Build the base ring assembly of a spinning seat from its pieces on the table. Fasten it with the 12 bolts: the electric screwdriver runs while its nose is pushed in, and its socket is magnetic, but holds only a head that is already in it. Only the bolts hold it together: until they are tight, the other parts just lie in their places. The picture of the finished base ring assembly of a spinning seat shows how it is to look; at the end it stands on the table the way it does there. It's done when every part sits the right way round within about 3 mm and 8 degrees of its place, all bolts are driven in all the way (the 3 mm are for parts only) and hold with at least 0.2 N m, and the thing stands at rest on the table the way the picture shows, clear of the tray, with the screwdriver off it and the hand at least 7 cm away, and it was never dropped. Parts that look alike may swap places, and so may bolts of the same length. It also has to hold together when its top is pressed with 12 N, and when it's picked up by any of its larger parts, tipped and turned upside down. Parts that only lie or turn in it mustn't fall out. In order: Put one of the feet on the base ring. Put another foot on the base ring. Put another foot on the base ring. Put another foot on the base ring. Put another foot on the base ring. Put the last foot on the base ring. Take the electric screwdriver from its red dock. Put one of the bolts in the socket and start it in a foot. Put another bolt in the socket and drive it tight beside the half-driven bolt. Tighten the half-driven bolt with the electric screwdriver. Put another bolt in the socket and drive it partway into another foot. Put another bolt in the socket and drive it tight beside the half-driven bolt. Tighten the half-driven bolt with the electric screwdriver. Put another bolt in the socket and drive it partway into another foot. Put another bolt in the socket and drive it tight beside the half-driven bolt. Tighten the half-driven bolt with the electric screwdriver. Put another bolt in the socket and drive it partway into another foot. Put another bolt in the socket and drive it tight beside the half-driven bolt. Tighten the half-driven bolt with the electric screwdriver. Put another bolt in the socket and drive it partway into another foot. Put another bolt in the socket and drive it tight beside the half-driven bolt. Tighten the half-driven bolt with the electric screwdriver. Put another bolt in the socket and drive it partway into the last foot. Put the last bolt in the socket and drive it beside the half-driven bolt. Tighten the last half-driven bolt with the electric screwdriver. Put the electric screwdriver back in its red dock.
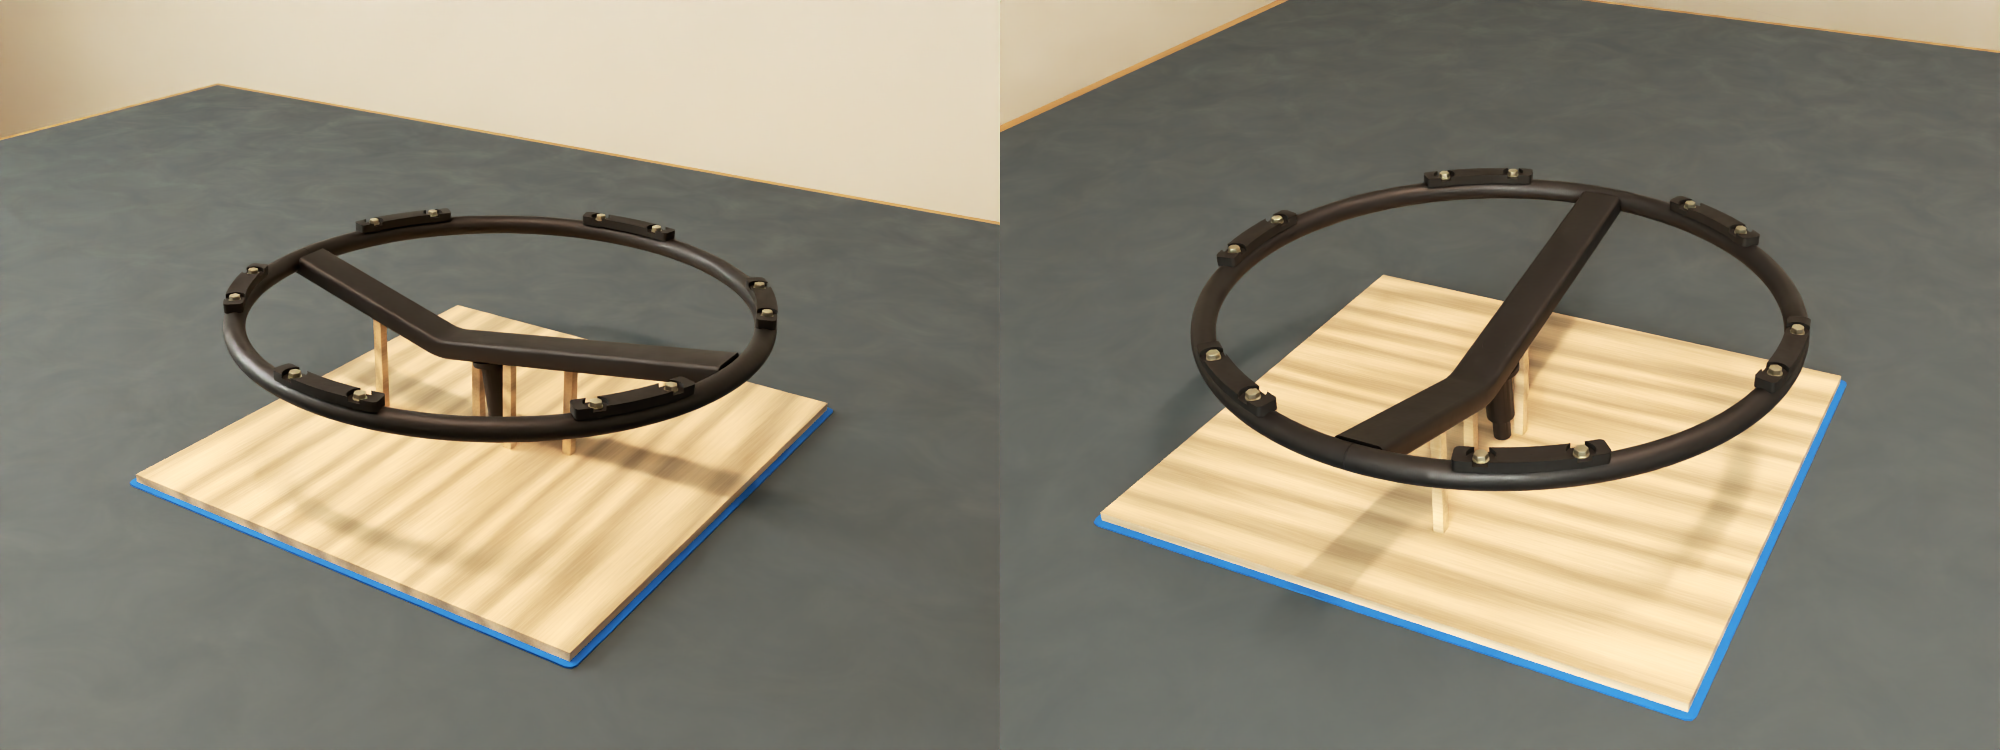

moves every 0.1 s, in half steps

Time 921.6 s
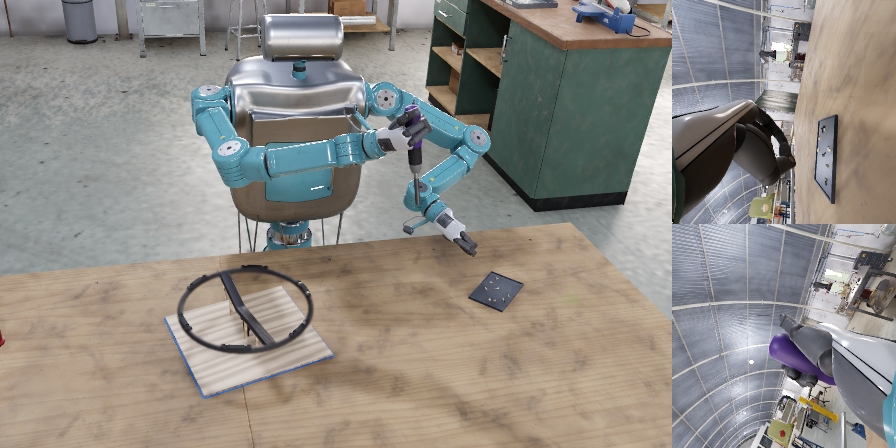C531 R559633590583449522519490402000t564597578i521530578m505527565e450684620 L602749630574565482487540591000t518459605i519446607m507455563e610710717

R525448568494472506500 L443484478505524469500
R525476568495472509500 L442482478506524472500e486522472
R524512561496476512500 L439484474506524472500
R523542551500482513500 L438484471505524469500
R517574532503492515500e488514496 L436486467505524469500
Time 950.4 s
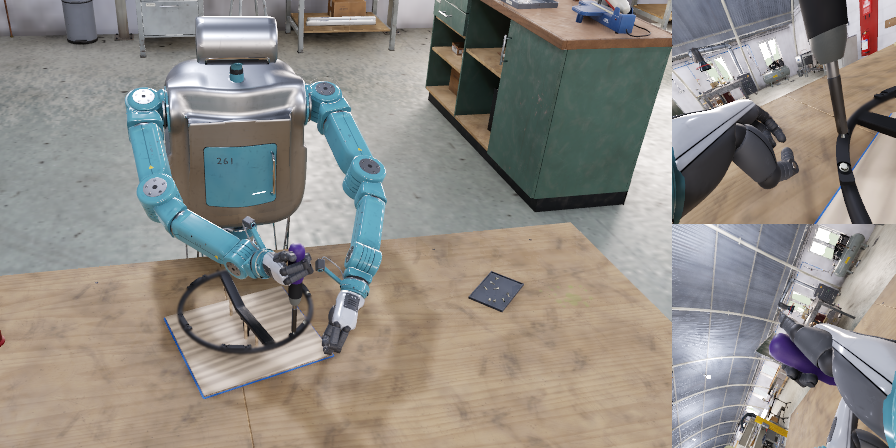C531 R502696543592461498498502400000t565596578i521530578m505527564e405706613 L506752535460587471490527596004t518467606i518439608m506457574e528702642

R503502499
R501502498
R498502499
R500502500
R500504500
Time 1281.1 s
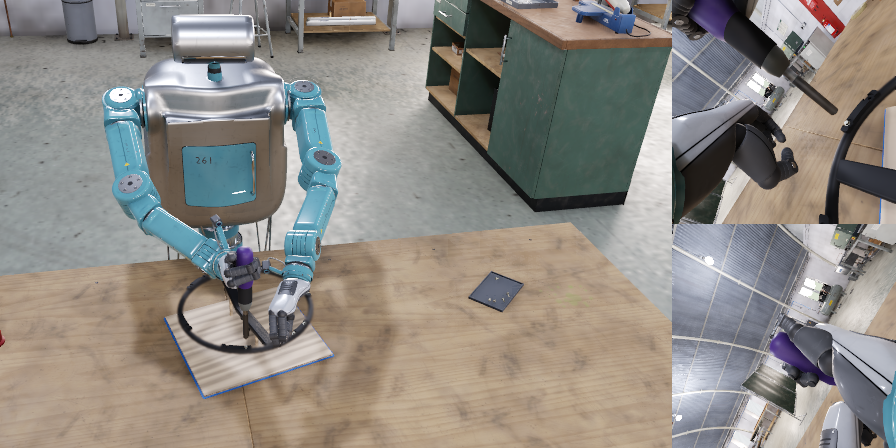C531 R477690527588460475471498404000t567595578i521530577m505528563e392703611 L484739523504591459525539589004t517466607i518439607m506457574e500694634

R501468498
R501466498
R500468500
R500476500e492488493
hold
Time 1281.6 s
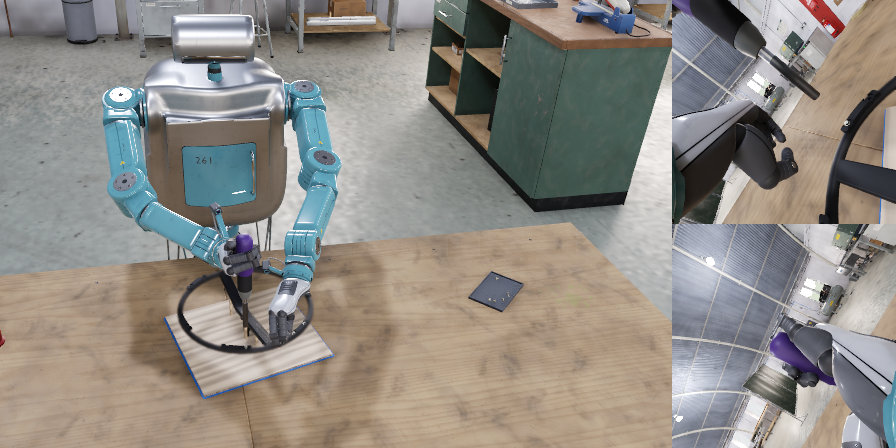C531 R477683527588460474471498404000t567595578i521530577m505528563e390701609 L484739523504591459525539589004t517466607i518439607m506457574e500694634

hold
hold
hold
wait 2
B500503500
B500512500
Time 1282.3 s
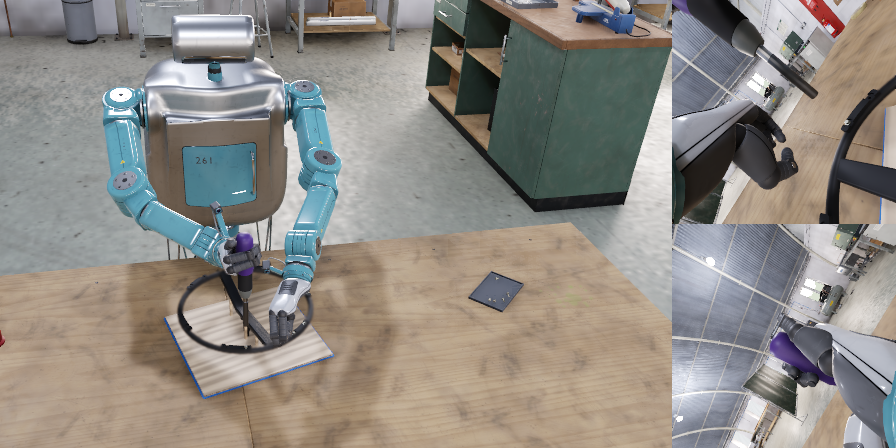C531 R477683527588460474471498404000t567595578i521530577m505528563e391700609 L484739523504591459525539589004t517466607i518439607m506457574e500694634

B501524500
B502537500
B502548501
B502556501
B502560500
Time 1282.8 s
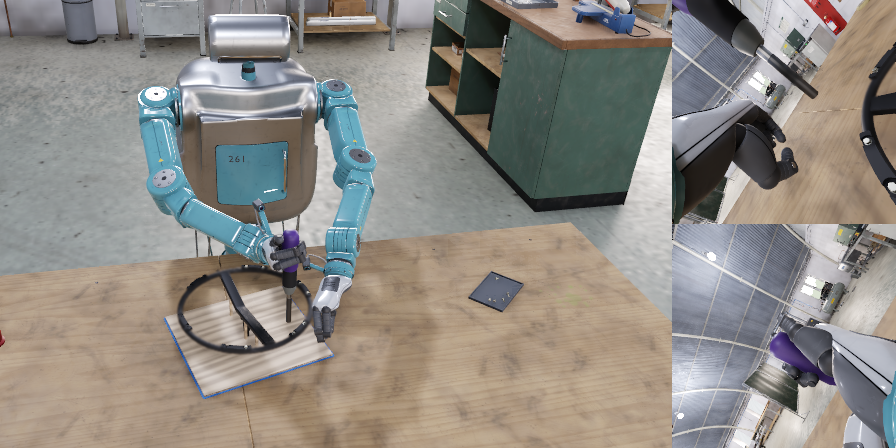C531 R502683532588460475471498404000t567595578i521530577m505528563e412700613 L509739528504591459525539589004t517466607i518439607m506457574e522694638

B503560500
B503557500
B502551501
B501542501
B501530500
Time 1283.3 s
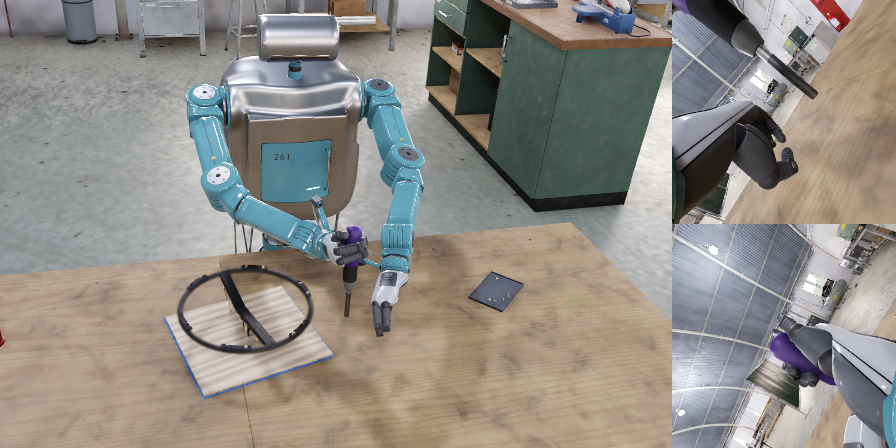C531 R531683538588460475472497404000t567595578i521530577m505528563e442700619 L538739534504591459525539589004t517466607i518439607m506457574e552694644

B501517500
hold
hold
hold
hold
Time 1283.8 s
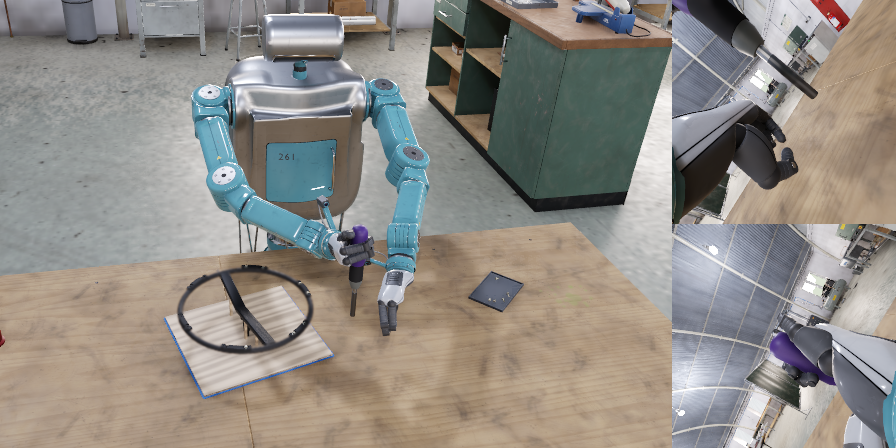C531 R533683538588460475471498404000t567595578i521530577m505528563e446700620 L539739534504591459525539589004t517466607i518439607m506457574e556694645

hold
hold
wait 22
L502500501
L505502503504498502500
L511508508506494506500
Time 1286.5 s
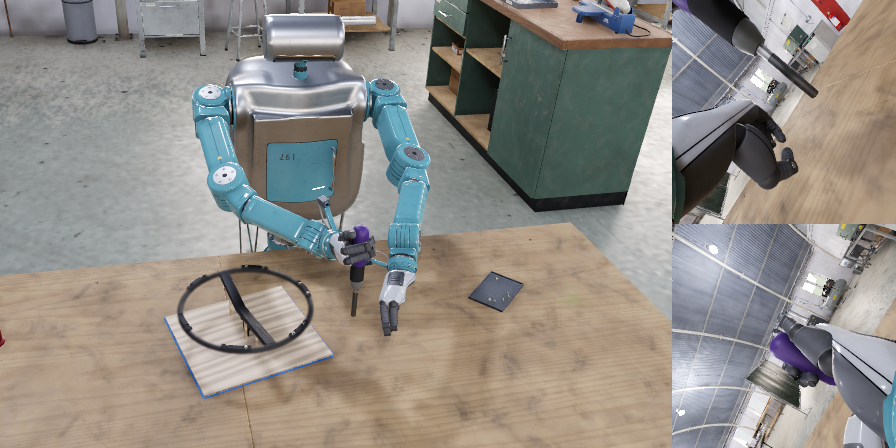C531 R533683538588460475472498404000t567595578i521530577m505528563e446700620 L540739534504591460524538589004t517466607i518439607m506457574e556694645

L519514515511488508500
L528522520517482511500
L532524524521478516500
L537528529523476517500
L540528531523474517500
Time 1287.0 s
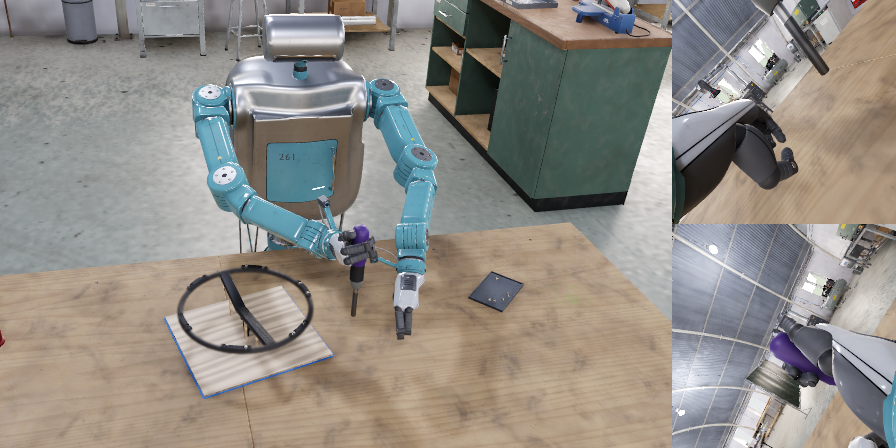C531 R533683538588460475472498404000t567595578i521530577m505528563e446700620 L547745540498597474505526596004t517466607i518439607m506457574e561695647

L542526532521472516500
L542524532522472514500
L541524534520470513500
L541522534518470512500
L544522535519468510500
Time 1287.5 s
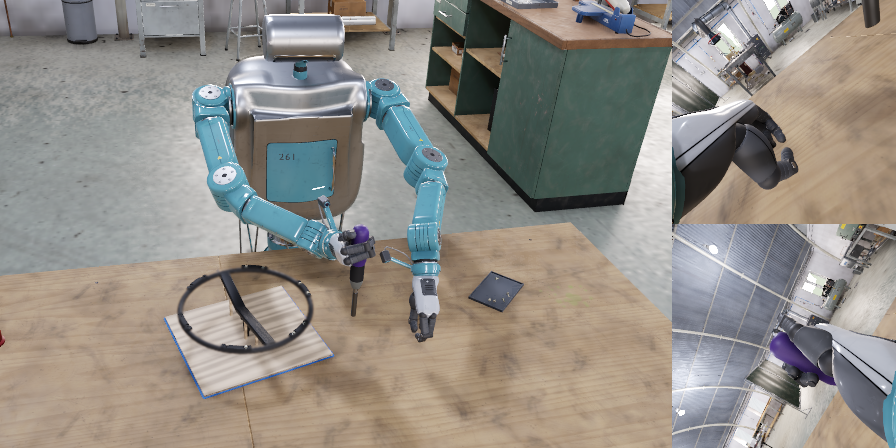C531 R533683538588460475472498404000t567595578i521530577m505528563e446700620 L558752549489599490476507597004t517466607i518439607m506457574e568697649

L544520537519468510500
L541518538518468510500
L543518539517466507500
L542518536515466506500e522496510
L544518537513464505500
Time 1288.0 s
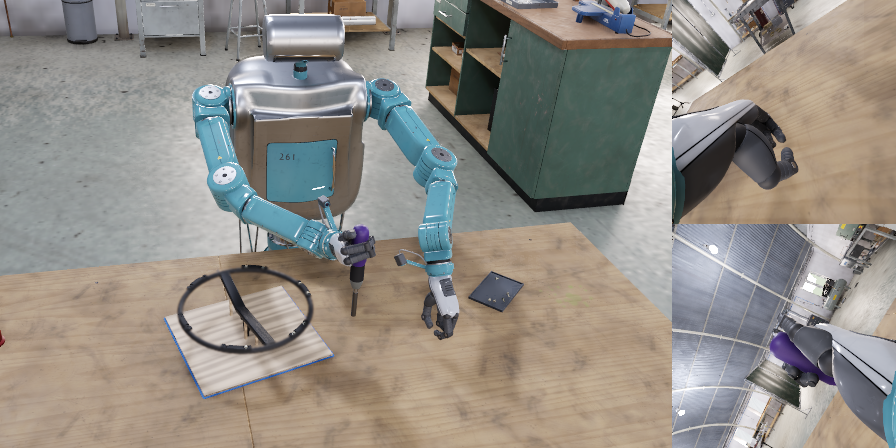C531 R533683538588460475472498404000t567595578i521530577m505528563e446700620 L569757560482598501448489584004t517466607i518439607m506457574e575697652

L544514540513464505500
L543516542514464503500
L544512540512464502500
L544510540512464499500
L543510542510464499500
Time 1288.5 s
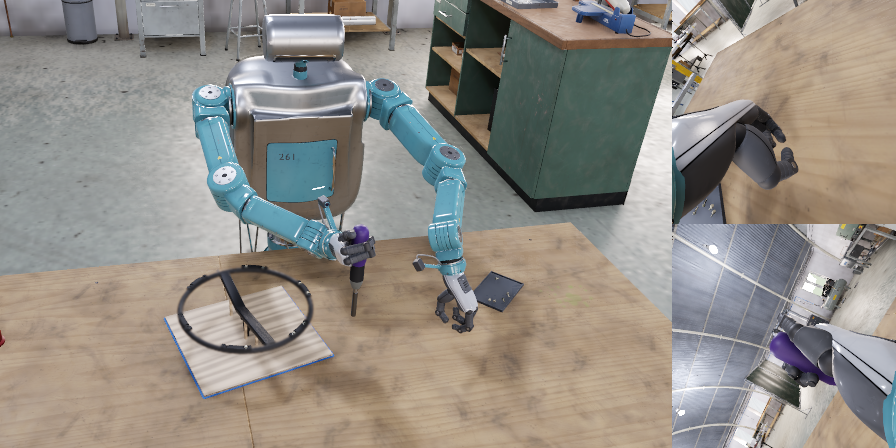C531 R533683538588460475472498404000t567595578i521530577m505528563e446700620 L581761571478597505423479560004t517466607i518439607m506457574e581698656

L542510543510464499500
L544510544508462498500
L544508544509462496500
L544506544508464493500
L541502545507464492500e518494512
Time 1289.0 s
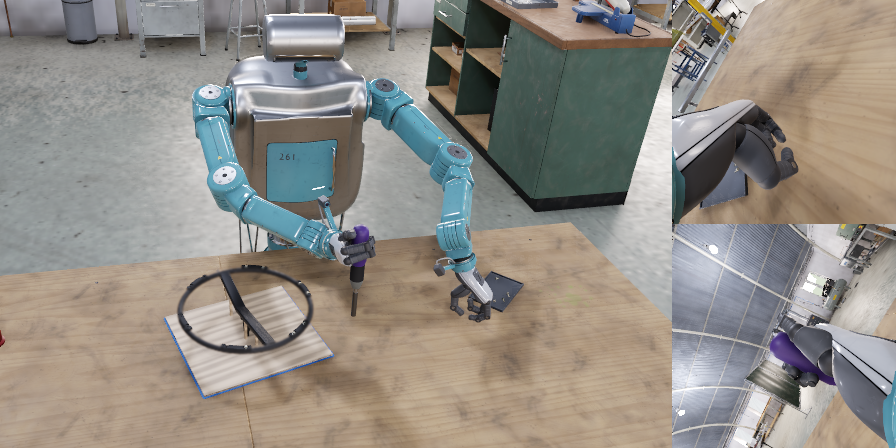C531 R533683538588460475472498404000t567595578i521530577m505528563e446700620 L593763582479598505407479529004t517466607i518439607m506457574e587699660

L541502545507462492500
L543502546507464492500
L545504547505464491500
L542500548504464488500
L541496547505464487500
